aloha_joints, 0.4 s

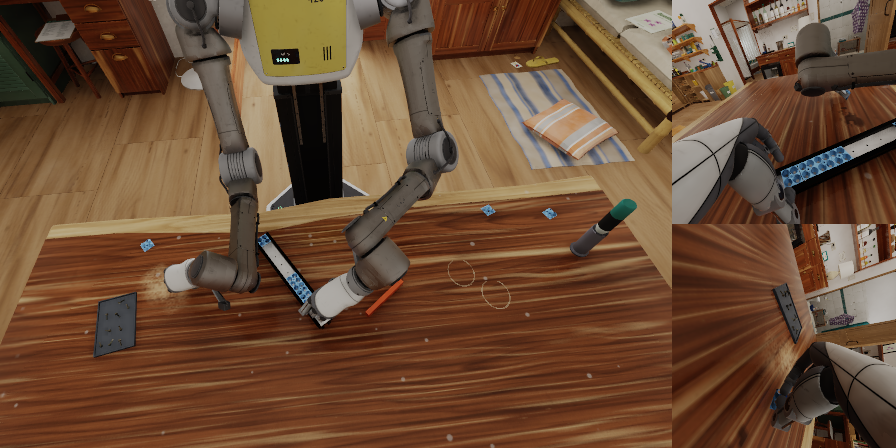R joints 29 -4 9 67 -50 -115 59, 525 -354 22, -57 -5 -82, 14 -99 -3, 0, tips 18 43 123, 19 61 123, 7 48 68, -12 46 60. L joints 43 17 -36 79 66 -68 -10, 654 -20 73, -27 -20 -94, -53 85 -2, 24, tips 15 -23 122, 17 -79 124, 7 -47 80, -11 -44 71. Torso joints 764. Base. Camera 975 4 869, -56 4 -83, 10 99 -2
[0.753, 0.294, -0.635, 1.381, 1.143, -1.195, -0.174, 0.23, 0.015, -0.023, 0.122, 0.017, -0.079, 0.124, 0.007, -0.047, 0.080, -0.011, -0.044, 0.071, 0.498, -0.063, 0.157, 1.175, -0.865, -2.014, 1.035, 0.00, 0.018, 0.043, 0.123, 0.019, 0.061, 0.123, 0.007, 0.048, 0.068, -0.012, 0.046, 0.060, 0.764, 0.000, 0.000, 0.000]

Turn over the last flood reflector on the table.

[0.753, 0.293, -0.635, 1.380, 1.144, -1.195, -0.175, 0.23, 0.015, -0.023, 0.122, 0.017, -0.078, 0.124, 0.007, -0.047, 0.080, -0.011, -0.044, 0.071, 0.571, -0.088, 0.240, 1.003, -0.969, -2.026, 0.983, 0.01, 0.019, 0.051, 0.119, 0.021, 0.053, 0.120, 0.007, 0.048, 0.068, -0.011, 0.046, 0.061, 0.764, 0.000, 0.000, 0.000]
